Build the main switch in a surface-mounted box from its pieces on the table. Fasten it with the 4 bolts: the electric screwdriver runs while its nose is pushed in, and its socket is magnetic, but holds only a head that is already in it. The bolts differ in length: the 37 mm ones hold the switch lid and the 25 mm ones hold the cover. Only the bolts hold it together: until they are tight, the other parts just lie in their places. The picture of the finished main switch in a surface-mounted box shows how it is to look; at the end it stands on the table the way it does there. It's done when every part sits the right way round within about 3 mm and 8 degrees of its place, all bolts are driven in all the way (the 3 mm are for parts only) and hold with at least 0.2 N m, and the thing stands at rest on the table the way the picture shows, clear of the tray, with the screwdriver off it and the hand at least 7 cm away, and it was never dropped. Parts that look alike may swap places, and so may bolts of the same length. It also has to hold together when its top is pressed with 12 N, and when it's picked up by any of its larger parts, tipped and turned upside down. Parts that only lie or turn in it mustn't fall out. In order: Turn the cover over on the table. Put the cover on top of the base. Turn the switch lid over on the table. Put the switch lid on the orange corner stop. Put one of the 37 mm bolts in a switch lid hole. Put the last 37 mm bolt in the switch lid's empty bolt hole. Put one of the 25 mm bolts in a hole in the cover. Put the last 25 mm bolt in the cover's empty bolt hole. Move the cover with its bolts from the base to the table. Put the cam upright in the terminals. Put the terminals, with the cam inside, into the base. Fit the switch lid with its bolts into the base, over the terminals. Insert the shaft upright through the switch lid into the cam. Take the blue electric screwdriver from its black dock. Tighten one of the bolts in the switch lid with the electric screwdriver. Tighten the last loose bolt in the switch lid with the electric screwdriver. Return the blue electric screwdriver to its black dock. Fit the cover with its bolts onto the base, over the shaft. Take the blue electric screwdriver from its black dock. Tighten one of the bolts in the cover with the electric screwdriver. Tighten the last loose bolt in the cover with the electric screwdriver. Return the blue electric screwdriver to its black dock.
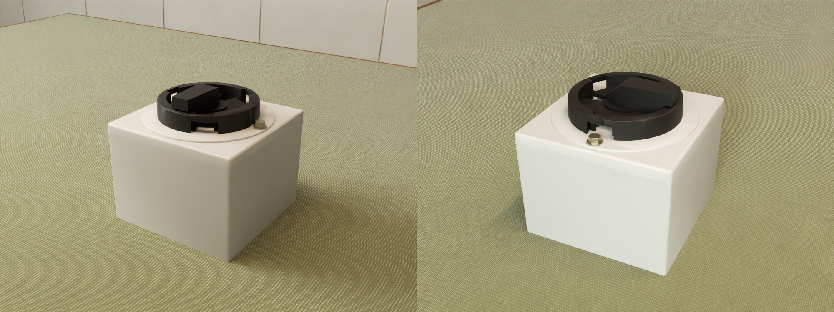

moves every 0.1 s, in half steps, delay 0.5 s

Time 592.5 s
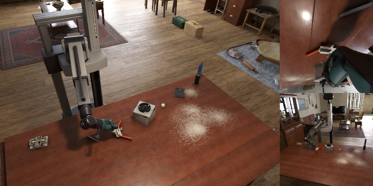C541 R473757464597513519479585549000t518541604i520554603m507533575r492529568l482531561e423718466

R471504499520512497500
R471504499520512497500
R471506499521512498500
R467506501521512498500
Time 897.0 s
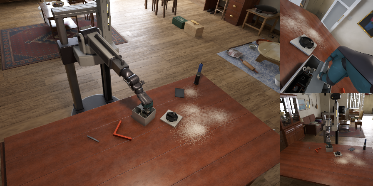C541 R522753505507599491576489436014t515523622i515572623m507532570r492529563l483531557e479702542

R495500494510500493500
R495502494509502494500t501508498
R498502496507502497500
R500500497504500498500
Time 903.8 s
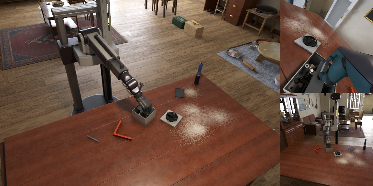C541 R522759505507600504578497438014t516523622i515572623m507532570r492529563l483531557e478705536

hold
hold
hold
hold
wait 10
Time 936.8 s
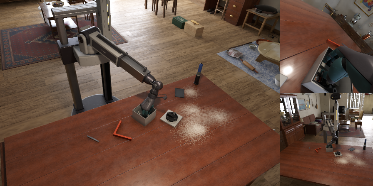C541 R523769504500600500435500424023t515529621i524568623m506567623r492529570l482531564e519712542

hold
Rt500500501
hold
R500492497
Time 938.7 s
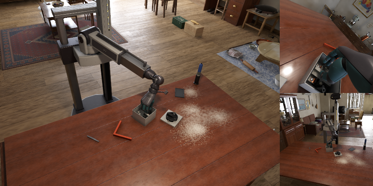C541 R524756504500600500435500424026t515527622i524568623m506568623r491532578l482532570e519702542

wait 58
Rt500498500i500503500m500499500
Rt499489502i498513501m499492497
Rt499476502i497525499m498481484
Rt500469500i494530496m499472470
Ri495523495m501478473
Rt501483497i495513496m501490481
Rt500492498m501496491
Rm500498494
hold
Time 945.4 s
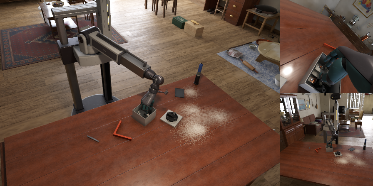C541 R524756504500600500435500424043t514512624i522585623m504554614r491532578l482532570e519702542

Rm500499498
hold
hold
hold
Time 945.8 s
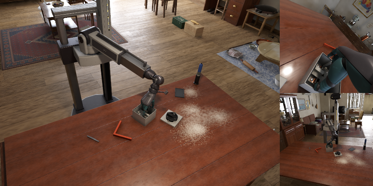C541 R524756504500600500435500424065t515491622i516603618m506538590r491532578l482532570e519702542

hold
R494498495t500501500
R484496491t500507502i499495502m500500499r500499499
R471492486500498500500t501515502i500488503m500499496r500499497l501500497
R460490481t501526502i500477505m500498496r500499496l501499496
R454488479502496501500t501523500i501479503m500498496r500499496l502499496
R449490475500496500500t501523497i501478502m501498496r500499496l502499496
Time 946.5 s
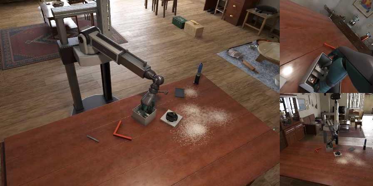C541 R523756504500600500435500424064t515490622i516603618m506536587r491532578l482532570e518702542

R444492475500496500500t500512496i500487500m501498496r500499496l501500496
R441494472500496500500t499486499i499512499m500501503r500501503l499502505
R439496471500496500500t499482497i499515494m499503506r500501506
R435498470500496500500t499488496i499511495l499501506
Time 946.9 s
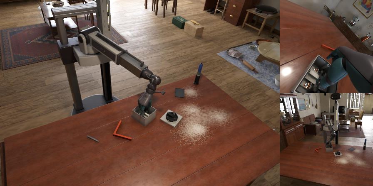C541 R515754500500600500437500423027t516516624i516581623m506534582r491530574l483531566e511700540

R429498468500494500500t500503500i500496500m500501501r500500501l500500501
R426500469t501518499i501482501m501498496r500499496l501499497
R425504468500496500500t501518499i501481500
R426506466499494502500t502523495i502476495m500498496r500499496l502499496
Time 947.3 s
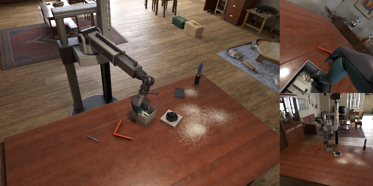C541 R504753495500600500439500421033t515512622i515584623m506535584r492531576l482532568e500699536

R425506463499494502500t501510497i501490497m500498496r500499496l502499496
R427506464500496500500t501509497i501491497m500499496r500499496
R424508465500496500500t500498501i500503501m500499496r500499496l501499496
R424510465500494500500t499479501i498523501m500503506r499502506l499501505
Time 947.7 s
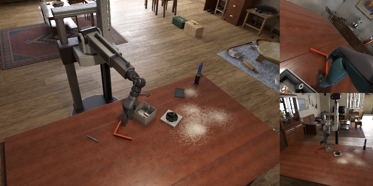C541 R487753487501600500442501419012t516525619i516569621m507534582r492530575l483532567e486699532

R421514463499494502500t501493488i498527498m499504509l498502508
R418516460499494502500t501496487i499518491
R412518458500494500500t500495490i501502486r500501502
R409520459500494500500t499494497i501493489m500500501
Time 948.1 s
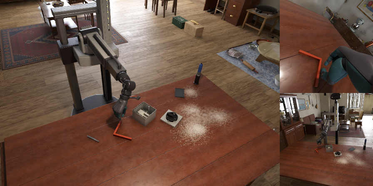C541 R473754481500600501445501417000t517535616i517559618m507533578r492529571l484530563e472700526

R407524458497494500500t500498498i501490494
R407530458497494500500t501505498i501489498
R409534459499494502500i501490500
R417536462500494500500t500504500i501495500
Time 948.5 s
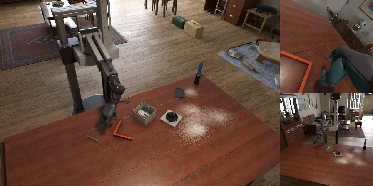C541 R456758473500600501449501414019t517525606i516582611m506537587r491531578l482532570e456702520

R432534468500496500500t500503500i501495500
R452526478
R475514487499498502500t500502499
Rt500503500
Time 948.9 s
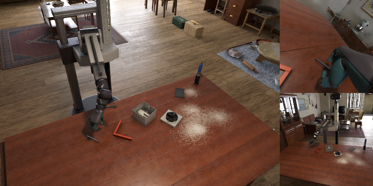C541 R436764464500600500453500412014t518524604i517570605m506536587r491532579l482532571e439707513

Rt500500499i500498498r500500499
R500500500t500503498i500495497m500499497r500499496l501500497
Rt500501500i500501500m500501500r500500499l501500500
Ri500502501m500500501l500500501
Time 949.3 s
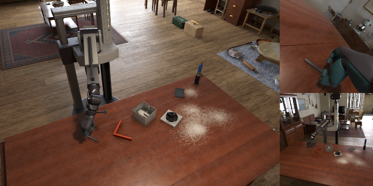C541 R426769459500600501455501411008t517528604i518565605m506536587r491532579l482532571e430712509

Rm500501502l500500502
hold
hold
hold
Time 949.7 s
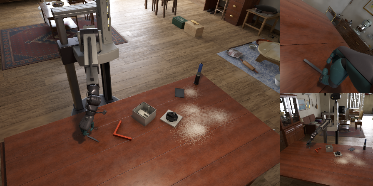C541 R425769459500600500456500410004t517530603i518564604m506536585r491531577l482532569e430712509

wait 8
R502506497
R507516493500502500500
R516530492
R524542488500502500500
R524544488
R516536492
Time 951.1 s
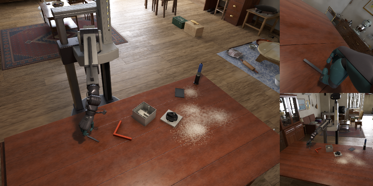C541 R426770459500600500455500411006t517530604i518565605m506537587r491532578l482532570e430713509

R507528497
R501520498
R501514498
R500508500500502500500
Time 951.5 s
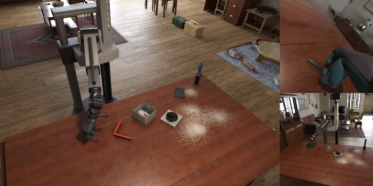C541 R430777457500600500454500411006t517530604i518565605m506537587r491532578l482532570e434719506

R500502500
hold
hold
hold
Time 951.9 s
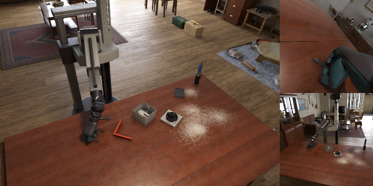C541 R431782457500600500454500411006t517530604i518565605m506537587r491532578l482532570e435723506

hold
R500502500
R500504500
R500506500
R500506497
R500506497
R498508499
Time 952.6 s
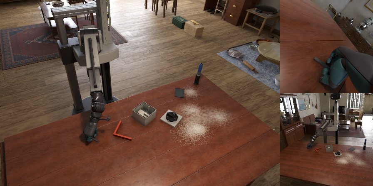C541 R431782457500600500453500411006t517530604i518565605m506537587r491532578l482532570e435723506

R500506500
R501500498i499500501
hold
hold
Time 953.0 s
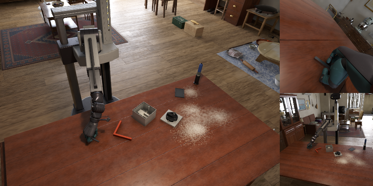C541 R431783457500600500454500411006t517530604i518565605m506537587r491532578l482532570e435724506

hold
hold
hold
hold
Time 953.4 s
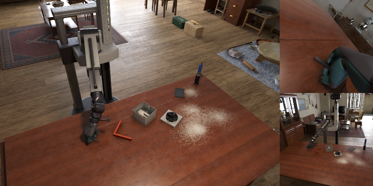C541 R431783457500600500454500411006t517530604i518565605m506537587r491532578l482532570e435725506

R500502500t500502500i500498500
Rt500505500i501495499
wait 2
Rt500502500
Rt500498500
Rt500500499i500497499m500499497r500499497l501500498
Rt500501498i500496498m500498496r500499496l501499496
R500502500m500498496r500499496l502499496
Rt500501501i500501501m500501502r500500502l500501502
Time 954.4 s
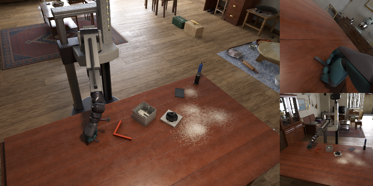C541 R431783457500600500454500411000t517535604i519560604m506537587r491532578l482532570e435725506

R501502498t500501500i499503501r500501503l500501502
R500502497t500501501i499503502
Rl500501502
Rt500500501
Rl500500502
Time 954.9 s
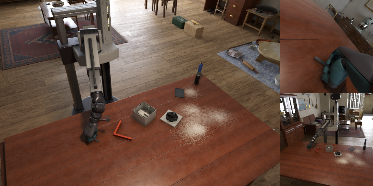C541 R431784457500600500454500411000t517536603i519558603m506535584r491531575l483531567e435725506

hold
Ri500500501
Ri500496499
hold
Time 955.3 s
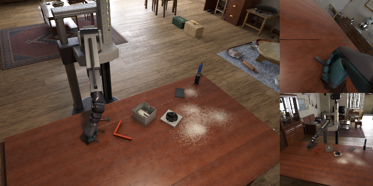C541 R431784457500600500454500411000t517536604i519559604m506536586r491532578l482532571e435725506

Ri500498500
Rt500503498i500499499m500499499r500499498l500500499
Rt500504498i500498499m500498496r500499496l501499497
Rt501505498l501499496
R500502500m500498496r500499496l502499496
Rm500498496r500499496l501499496
Rt500503499m500498496r500499496l501500497
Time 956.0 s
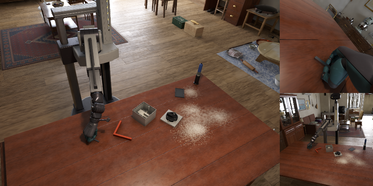C541 R431784457500600500454500411000t517536604i519557604m506536586r491532578l482532571e435725506

Rm500499496r500499496l501500497
Rm500499497r500499496
Rm500500497r500499496l500500498
hold
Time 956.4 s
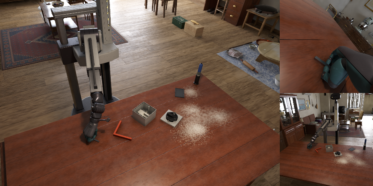C541 R431784457500600500454500411000t518537604i519558603m507534582r492530574l483531565e435725506

R501500498m500500498r500500497
R501496498
R500492500i501497498
R500486500
R498476499
